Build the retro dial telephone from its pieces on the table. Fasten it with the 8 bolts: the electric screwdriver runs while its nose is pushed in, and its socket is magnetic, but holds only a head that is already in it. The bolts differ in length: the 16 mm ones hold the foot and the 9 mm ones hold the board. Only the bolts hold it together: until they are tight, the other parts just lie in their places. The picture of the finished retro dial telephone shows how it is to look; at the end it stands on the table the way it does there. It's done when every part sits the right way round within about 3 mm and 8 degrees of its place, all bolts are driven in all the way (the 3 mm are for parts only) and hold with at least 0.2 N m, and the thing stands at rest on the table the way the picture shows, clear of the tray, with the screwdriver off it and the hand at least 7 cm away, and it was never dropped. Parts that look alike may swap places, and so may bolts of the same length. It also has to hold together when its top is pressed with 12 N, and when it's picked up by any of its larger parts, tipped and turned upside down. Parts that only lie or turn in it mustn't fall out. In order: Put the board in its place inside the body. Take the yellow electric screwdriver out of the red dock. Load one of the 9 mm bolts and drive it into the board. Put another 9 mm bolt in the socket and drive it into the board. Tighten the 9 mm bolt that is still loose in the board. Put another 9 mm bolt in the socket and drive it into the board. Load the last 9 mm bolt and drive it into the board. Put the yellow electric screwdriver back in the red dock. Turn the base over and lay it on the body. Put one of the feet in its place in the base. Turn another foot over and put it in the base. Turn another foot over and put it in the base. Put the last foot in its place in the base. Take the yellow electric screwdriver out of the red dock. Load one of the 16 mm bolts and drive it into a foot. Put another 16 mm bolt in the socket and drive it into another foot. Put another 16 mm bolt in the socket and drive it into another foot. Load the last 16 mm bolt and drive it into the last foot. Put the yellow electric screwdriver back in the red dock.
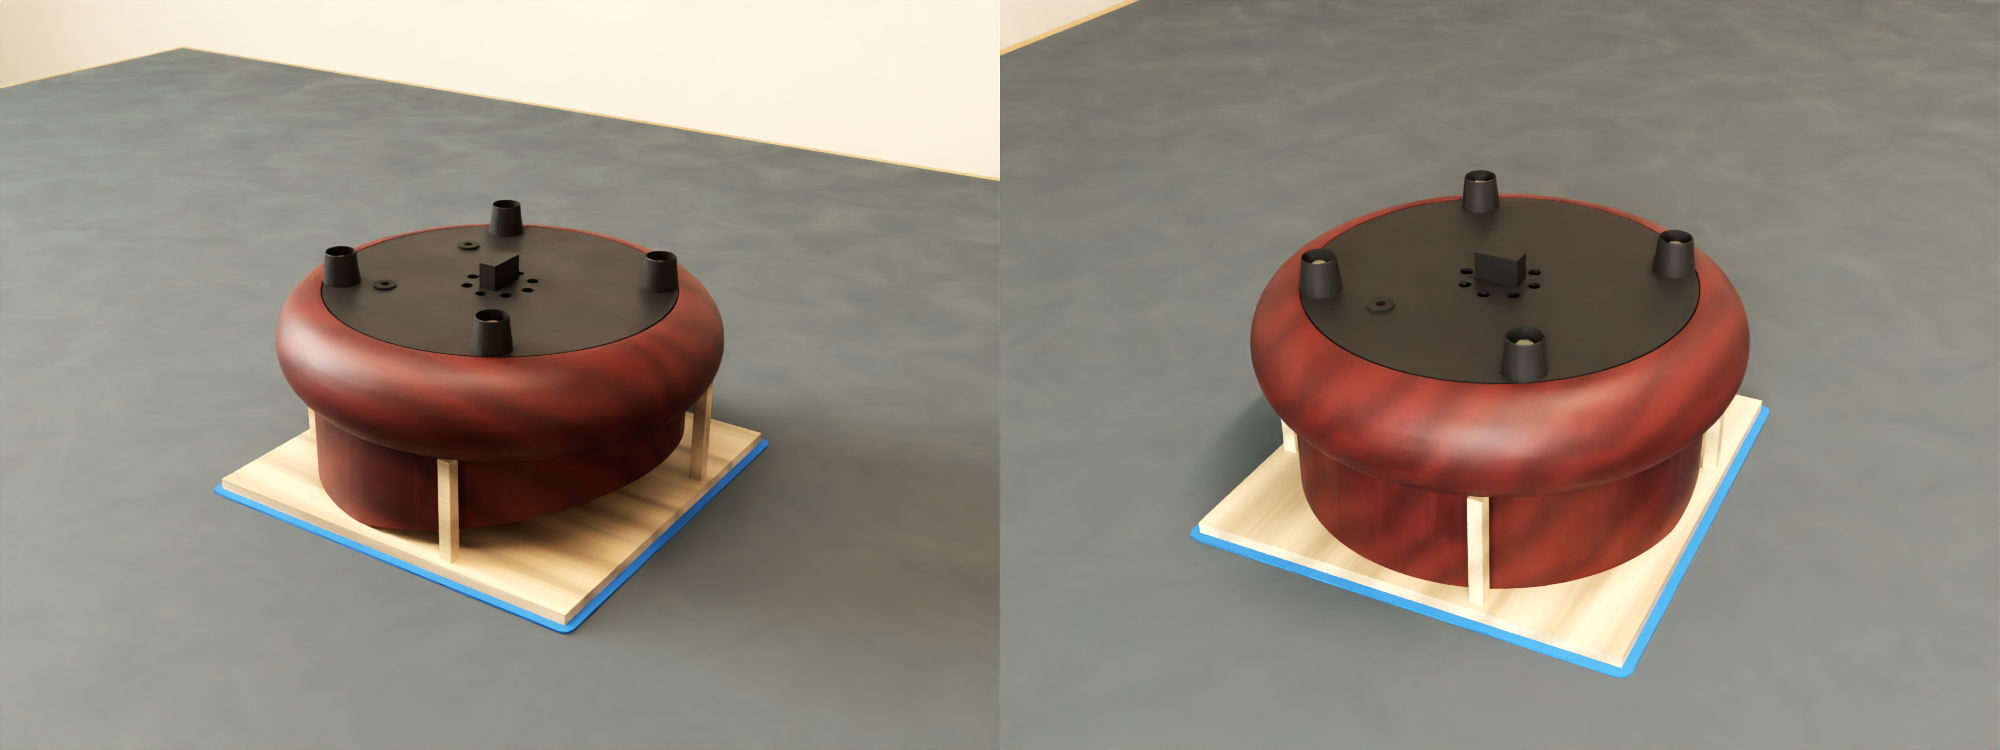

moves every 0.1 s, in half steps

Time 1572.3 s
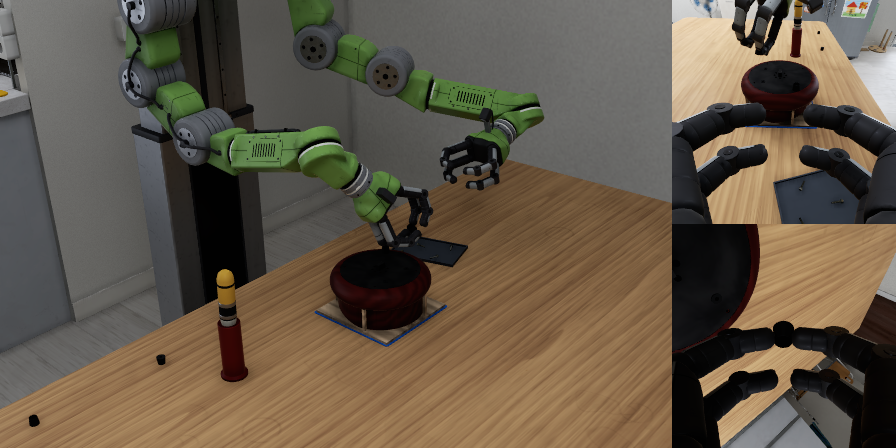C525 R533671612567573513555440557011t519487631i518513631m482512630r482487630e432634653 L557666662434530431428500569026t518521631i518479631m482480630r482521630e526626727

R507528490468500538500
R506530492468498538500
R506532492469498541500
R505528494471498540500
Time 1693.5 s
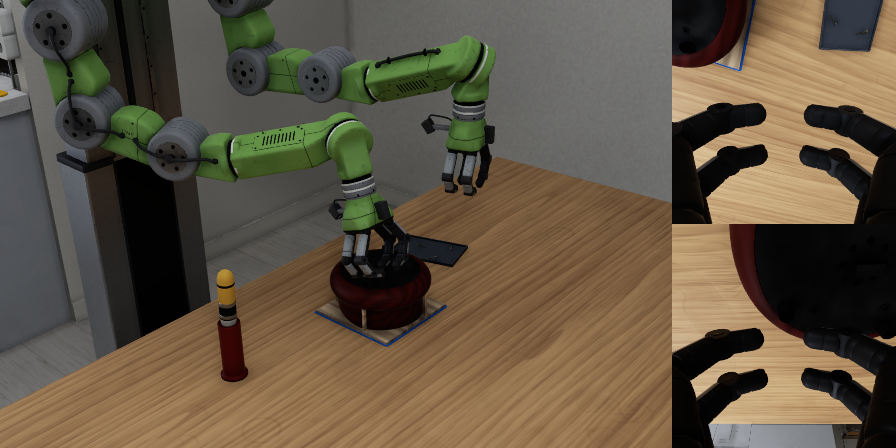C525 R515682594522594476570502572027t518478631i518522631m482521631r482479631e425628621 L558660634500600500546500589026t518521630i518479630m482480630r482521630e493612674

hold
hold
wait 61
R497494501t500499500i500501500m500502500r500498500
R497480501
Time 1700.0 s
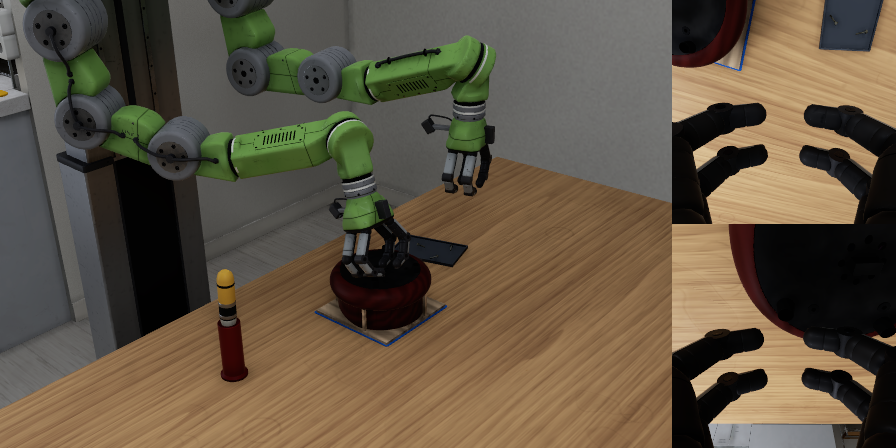C525 R515681594522594476570502572028t518478631i518522631m482522631r482478631e425628622 L558661634500600500546500589026t518521630i518479630m482480630r482521630e493612674

R497472501
R497480501t500499500
hold
hold
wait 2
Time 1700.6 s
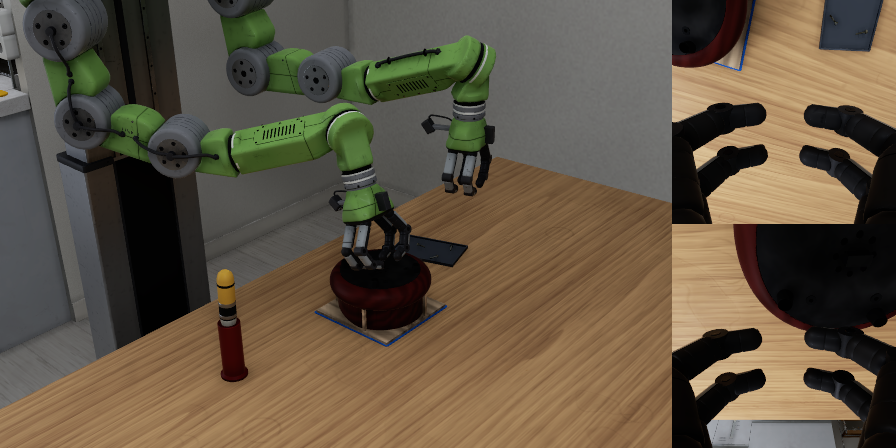C525 R515678594522594476570502572030t518477631i518523631m482523631r482477631e425627622 L558660634500600500546500589026t518521630i518479630m482480630r482521630e493612674

hold
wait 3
B500502503
B498511513
B495525528
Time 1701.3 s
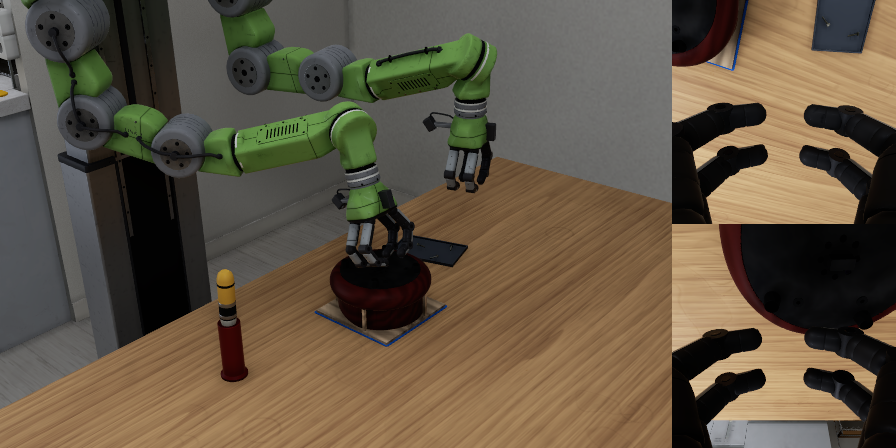C525 R519678599523595477568501574030t518477631i518523631m482523631r482477631e427627623 L560660639500600501543499590026t518521630i518479630m482480630r482521630e494612677

B492537541
B490543548
B490543548
B492537542
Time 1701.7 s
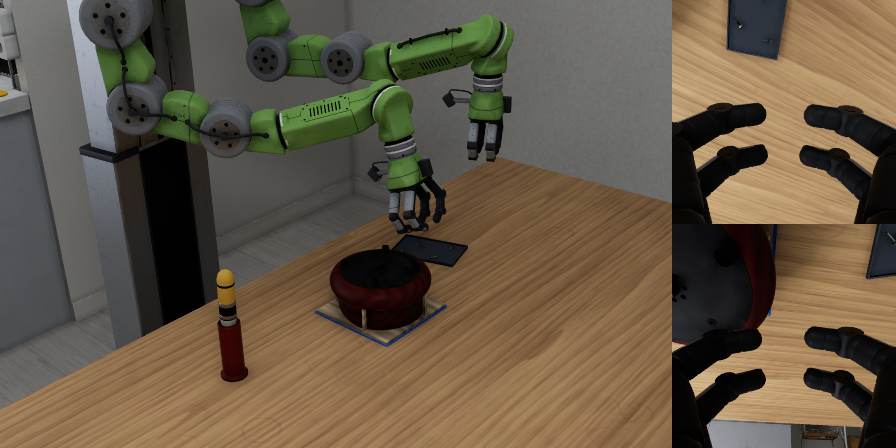C525 R539678635526594479557503582030t518477631i518523631m482523631r482477631e443627643 L575661681499600499530501595026t518521630i518479630m482480630r482521630e502612705

L491494491501500498500 B494525530
B497511513
hold
hold
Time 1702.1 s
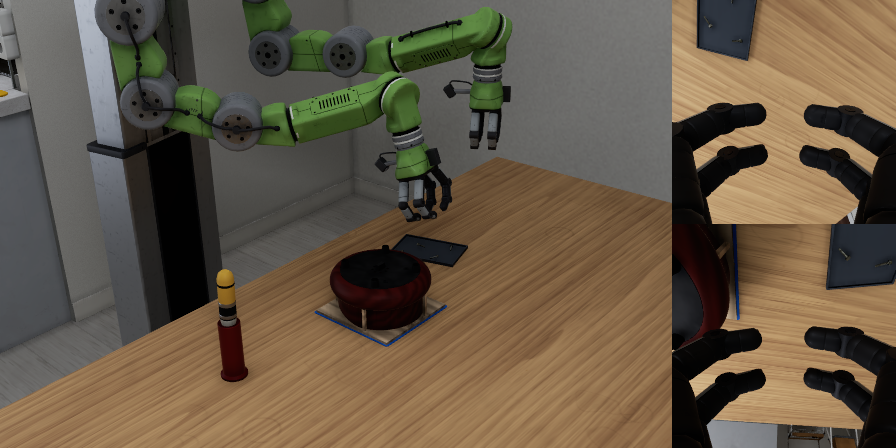C525 R542678642527594481554502584030t518477631i518523631m482523631r482477631e448627651 L575660690500600500527500596026t518521630i518479630m482480630r482521630e504612716

R501500498
L504502511
hold
hold
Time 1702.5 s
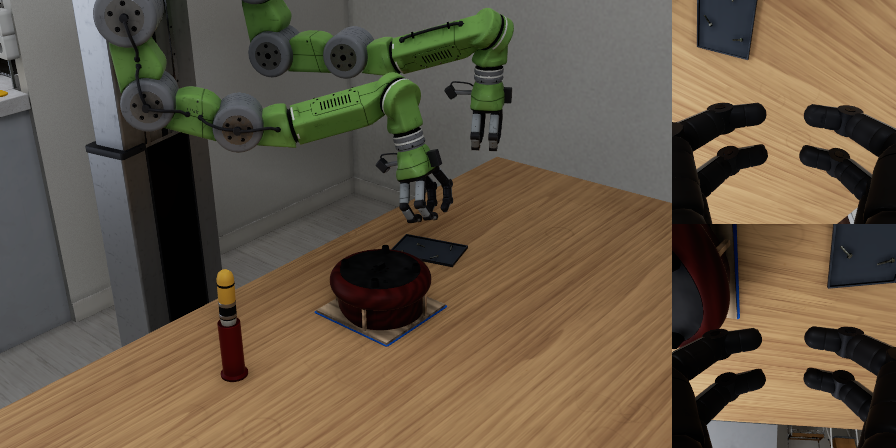C525 R543678643526594480554502584030t518477631i518523631m482523631r482477631e449627651 L576661690500600500527500596026t518521630i518479630m482480630r482521630e504612716

hold
hold
hold
hold
